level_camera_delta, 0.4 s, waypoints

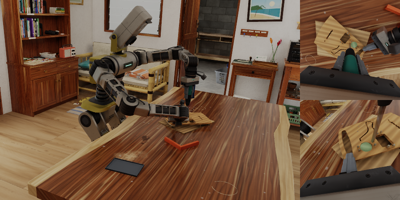R 186 624 1509, -9 58 81, 99 0 12, 0. L 261 478 1564, 0 100 -1, -76 0 -65, 32. Base. Camera 669, 2 31 95, 100 -6 0

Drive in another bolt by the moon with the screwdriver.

R500501500500500500500 L501508501500500500468 B500500500
